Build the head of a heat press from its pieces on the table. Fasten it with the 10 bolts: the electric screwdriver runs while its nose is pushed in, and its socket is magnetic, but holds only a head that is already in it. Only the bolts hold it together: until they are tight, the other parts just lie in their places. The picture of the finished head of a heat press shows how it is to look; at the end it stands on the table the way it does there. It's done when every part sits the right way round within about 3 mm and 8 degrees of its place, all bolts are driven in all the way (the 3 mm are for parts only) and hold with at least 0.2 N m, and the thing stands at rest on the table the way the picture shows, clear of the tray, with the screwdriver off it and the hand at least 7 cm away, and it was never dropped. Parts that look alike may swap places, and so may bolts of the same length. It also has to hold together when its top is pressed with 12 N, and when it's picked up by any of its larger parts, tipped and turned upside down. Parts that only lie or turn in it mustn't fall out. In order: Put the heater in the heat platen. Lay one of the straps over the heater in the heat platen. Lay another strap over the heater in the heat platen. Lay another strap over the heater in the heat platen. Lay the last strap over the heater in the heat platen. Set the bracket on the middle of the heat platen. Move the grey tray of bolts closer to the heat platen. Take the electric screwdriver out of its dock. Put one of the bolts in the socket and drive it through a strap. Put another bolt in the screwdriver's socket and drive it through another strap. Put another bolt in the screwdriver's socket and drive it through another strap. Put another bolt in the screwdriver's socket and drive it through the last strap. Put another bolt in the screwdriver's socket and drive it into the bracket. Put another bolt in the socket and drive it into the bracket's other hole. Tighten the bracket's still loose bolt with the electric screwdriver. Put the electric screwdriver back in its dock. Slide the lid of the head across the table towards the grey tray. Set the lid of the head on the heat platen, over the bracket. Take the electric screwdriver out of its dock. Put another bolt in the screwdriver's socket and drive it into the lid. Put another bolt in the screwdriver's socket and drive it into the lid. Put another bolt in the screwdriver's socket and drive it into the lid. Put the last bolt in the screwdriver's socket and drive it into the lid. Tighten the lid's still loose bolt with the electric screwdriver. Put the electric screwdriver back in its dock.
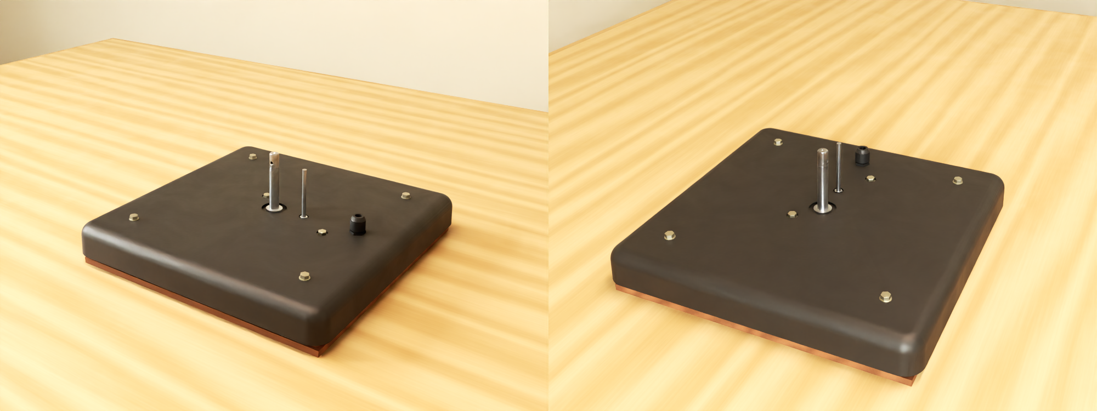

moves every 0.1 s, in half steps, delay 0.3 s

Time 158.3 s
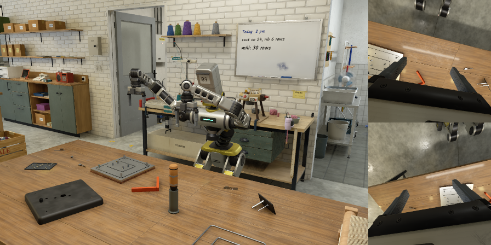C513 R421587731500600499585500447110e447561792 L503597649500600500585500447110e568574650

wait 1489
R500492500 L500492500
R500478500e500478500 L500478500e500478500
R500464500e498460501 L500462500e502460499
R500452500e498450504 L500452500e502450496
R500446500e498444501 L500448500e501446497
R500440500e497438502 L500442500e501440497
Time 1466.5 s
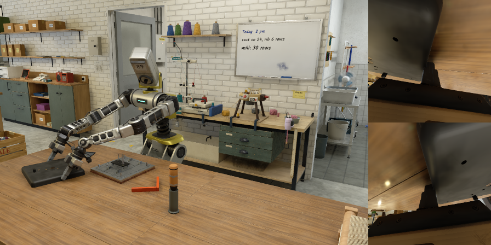C513 R296661663456581461563497423000e342611753 L341661606451581467560503420000e435596639

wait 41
L487498518
R512484484 L487484518
R514466483 L485466521
R516446483496496499500 L485446521
R516436483 L483436521
R515434481 L485436521
R515436481 L485436521
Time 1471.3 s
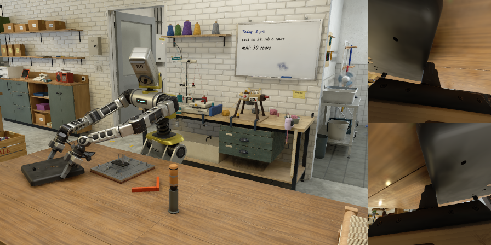C513 R296657663456581462563497422000e342611753 L341657606452581467560503420000e436595638

R515436481 L485436521e502466491
R516434483 L483436521
R520434482 L487436520
R524436481 L492436521
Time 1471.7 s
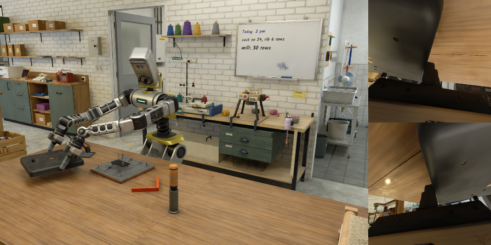C513 R296645663456581462563498422000e340606753 L341645606452581466560503420000e437589636

R547446491493500498500 L505448524504512505500
R576460503493506498500 L520462527504518505500
R599476511494510500500e498510513 L535476529504522505500
R610488514494512500500 L540486532504526505500
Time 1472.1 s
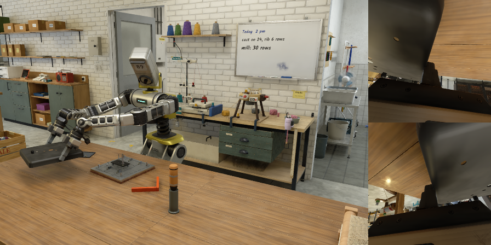C513 R298633663455581462562498422000e338602753 L341632606452581467560503420000e439583633

R615494515495514497500 L543494533505526503500e563496474
R614494513495514497500 L545494535505526503500
R614494513494514500500e517516479 L548494536505526503500
R616492512494514500500 L548494538506528505500
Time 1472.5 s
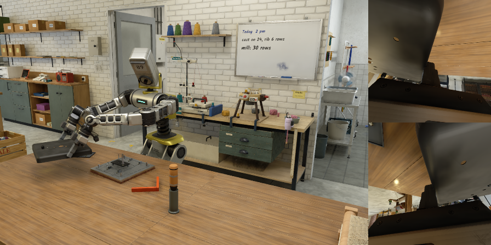C513 R316630669451581468551497414000e337604756 L352630607448581473550502413000e451581627

R614490513493512498500 L549496540506528505500
R610490512493512498500e518502460 L545496541505526503500
R591492507493510498500e501468460 L532494541505522503500
R568494499493506498500e493448467 L519494538505520505500
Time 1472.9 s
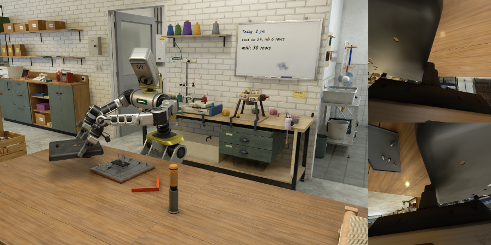C513 R336630675446581475539498408000e341608752 L364629609445581479538502408000e466580622

R541496492e494462479 L504496534
L495494533
R510494485493496498500
L488494531
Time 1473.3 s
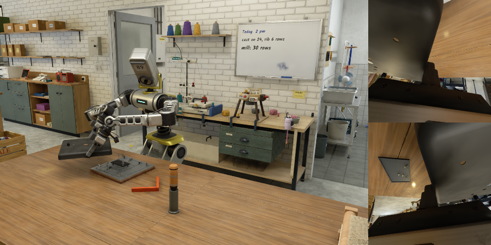C513 R354630680444581481529498404000e342604745 L374630611443581486527502404000e477581621

hold
hold
hold
hold
hold
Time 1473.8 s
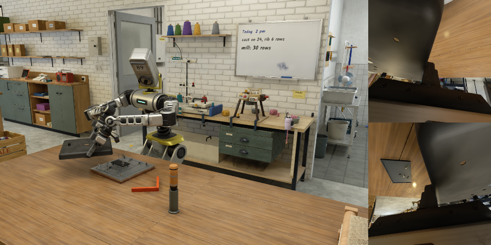C513 R355630680444581482528498404000e341602744 L375630611443581486526502404000e478581621

R508492483 B500500498
R506492486 L485494534 B499500496
R505492488 L481494535505510503500 B498500494
R505492488492498500500 L481494535 B498500492
R505494488 L481496535 B498500491
R505494488e498492501 L483496534507510502500 B498500489
R505492488 L484496536 B497500487
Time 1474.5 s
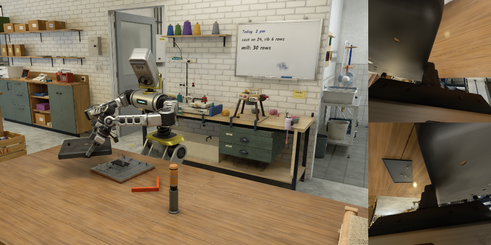C513 R354630681444581483527498404000e341602746 L373630612443581487526502403000e476581621

R503492489492496501500 L485496537505510503500 B497500486
L485496537 B497500485
R504492486494496500500 L487496534 B497500484
L487496535 B496500484
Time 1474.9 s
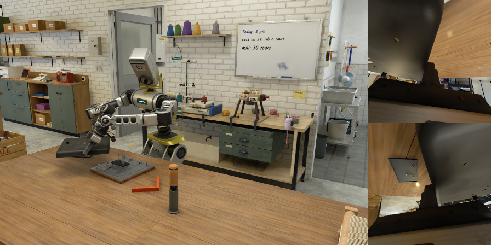C513 R352630687443581485522498403000e342601752 L367629617443581490520502402000e471581621

R504492483491496499500 B496500484
R504492483 B496500483
R504494483492496501500 L492494533508510503500 B496500483
B497500484
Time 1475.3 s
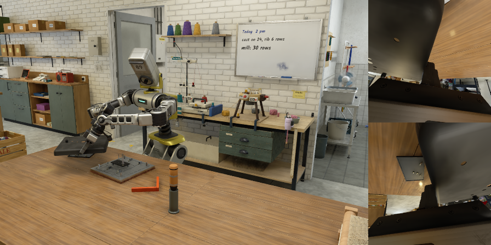C513 R350630694443581489517498401000e343601759 L362630623442581493515502401000e465581621

R507492482 L494496531 B497500485
R506492480 L495496528 B497500485
R506492480 L496496530505506502500 B497500486
R506492480 L499494529 B497500488
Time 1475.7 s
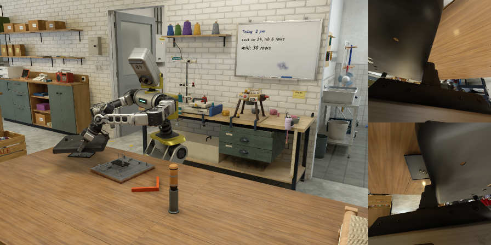C513 R349630701442581492511498401000e345602766 L356629629442581497509503400000e460581622

R506492477493494499500 L500496527 B497500489
R508492476 L502496526 B498500491
R506494477492494502500 L500494527 B499500493
R505494475492494502500 L500494527506506503500 B499500495
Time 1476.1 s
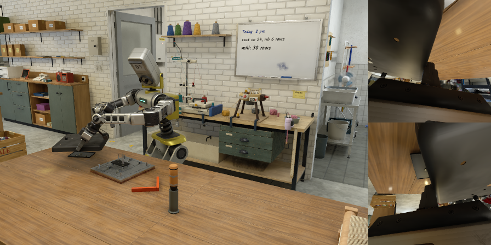C513 R348630706442581494507498400000e347602771 L353630634442581498506502400000e456581622

R507492474 L502496526 B499500497
R507492476494492501500 L504496525505506502500
R507492476 L503496526 B500500499
B500500497
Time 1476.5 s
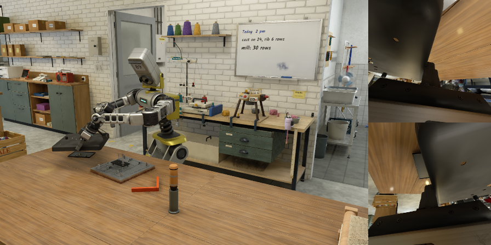C513 R348630707442581495506498400000e348602773 L352630636442581500504502400000e455581622

R502492483491496500500 L493494533 B499500495
R501492486 L490494537 B498500493
R502492487 L490494540 B498500491
R502492487494496501500 L490496540506510503500 B498500489
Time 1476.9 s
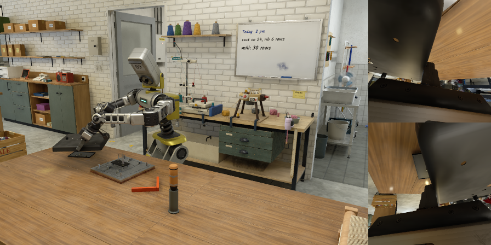C513 R349630707442581495507498400000e349601772 L353630635442581499504502400000e456581622

R502494487494498501500 L489496538 B497500488
R502494487 L491494537 B497500487
R502492487 L495494538505510501500 B497500485
R501492486 L494494536 B497500484
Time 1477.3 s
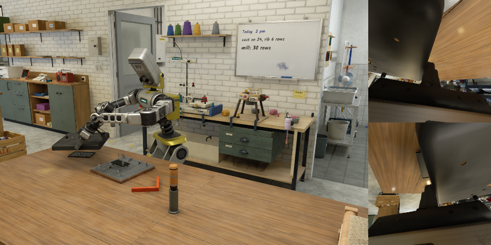C513 R348630711442581497503498400000e350602777 L349630640442581501501502400000e452581623

R500494486491496501500e497492499 L494494536 B496500484
L497494535 B496500484
L497494535508510502500 B496501483
R502492482494496502500 B496501483
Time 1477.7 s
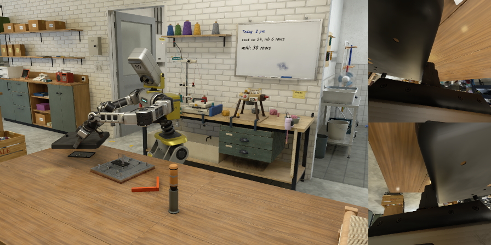C513 R347630718442581500498498400000e353602783 L345630646442581504495502400000e446581625

R502492482 B496500484
L500496534 B497499484
B497500485
L501496532 B497500486
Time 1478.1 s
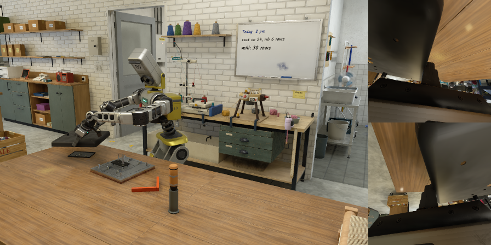C513 R347630725442581503492498400000e356601789 L341630653442581508489502401000e441581626

R502492476 L505494529506506501500 B497500487
R501492476492494503500 L507494528 B498500488
R501492476 L507496528 B498500490
R503492475 L506496526 B498500492
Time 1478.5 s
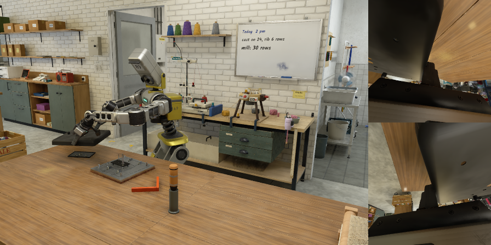C513 R347630730442581506488498401000e359601795 L338630659443581510485502401000e437582628

R502492475493494504500 L508494525508506501500 B498500494
R499492474491492502500 L508496525 B499500496
R501494473 L509496523506506500500
R501494473494494502500 L508494525506506500500
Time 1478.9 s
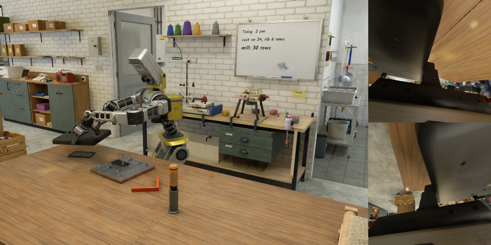C513 R348630734442581508484498401000e361601797 L337630663443581512483502402000e435582628

R500492476494494502500 B500500498
R500492482 B499500496
R500492487 L498496538 B498500494
R500492487 L498496541506510500500 B498500492
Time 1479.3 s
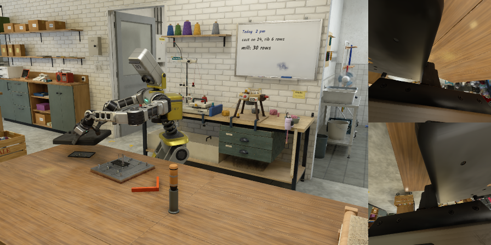C513 R348630733442581507485498401000e362601797 L337630662443581511484502401000e436582628

R499492487493498504500 L497496540 B498500490
R499494487 L498496540 B498500488
R499494487 L501494540507510499500 B497500487
R499492487494496503500 L501494540 B497500486
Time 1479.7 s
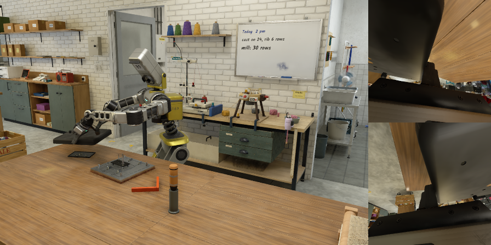C513 R349630736442581508484498401000e363601800 L336630665443581512482502402000e433582629

R498492486 L502494537506510500500 B497500485
R497492486493496504500 L502496537 B496500484
L502496537 B496500483
R499492484 B496500483
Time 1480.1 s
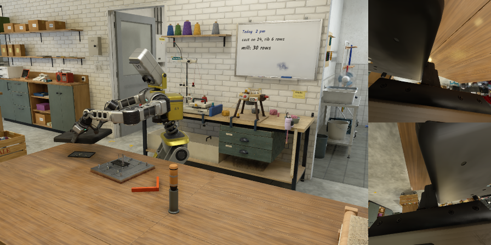C513 R349630742443581511478498402000e367601805 L333630672444581515476502403000e428582631

L505496535 B496500483
Le496494502 B496500484
Re498496496 L508494532 B497500484
R497492479 L509494529e499500501 B497500485
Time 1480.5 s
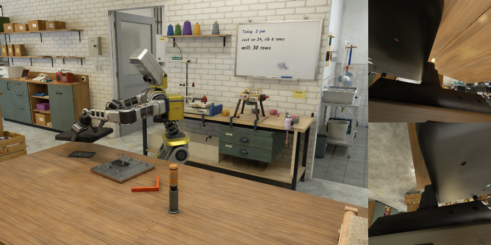C513 R350630749443581514473498404000e371601811 L330630680445581518471502404000e423582634

R497492479 B497501485
R498496477 L511500528 B497501487
L509494526 B497500488
R496492479 L511494527 B498499490
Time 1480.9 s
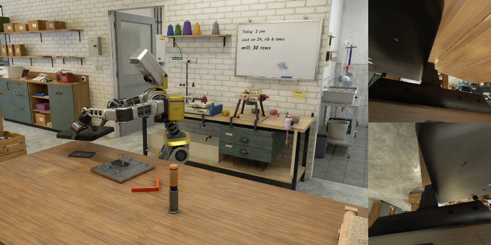C513 R352630755444581517468498405000e376601816 L328629688445581521466502406000e419580637

R496492479 L512494527508506499500 B498500491
R494492475493494502500 L511496524 B499500493
R495492474 L514496521506506499500 B499500495
R495494474494492505500 L513496523
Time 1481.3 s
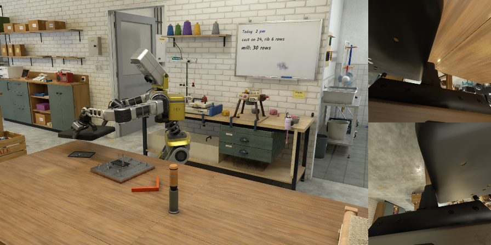C513 R353630759444581519465498406000e379601819 L327629692447581523463502407000e416581638

R497494475 L513496523507506500500 B499500499
R497492475 L513496523 B500500498
L511494528 B499500497
R496492485493496502500 L509496534 B499500495
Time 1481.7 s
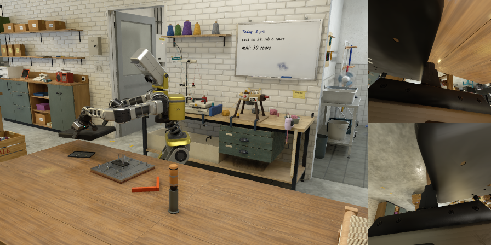C513 R354630760445581519464498407000e381601819 L328629693447581523463502407000e416581638

R498492486 L508494539506510499500 B498500493
R497494488 L506494539 B498500490
R497494488 L506496539 B498500489
R497492488495498504500 L508496540507510500500 B497500488
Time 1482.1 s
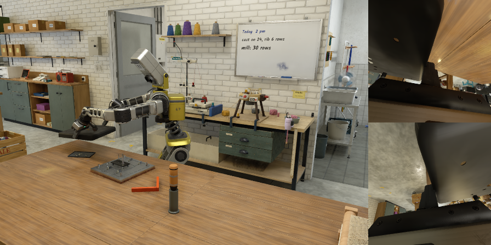C513 R354630760445581520464498407000e381601820 L328630693447581524462502407000e416581638

R496492488 L509496539 B497500486
R496492488492496504500 L510494538 B497500485
R495494487492496504500 L508494537507510497500 B497500485
R496494485 B496500484
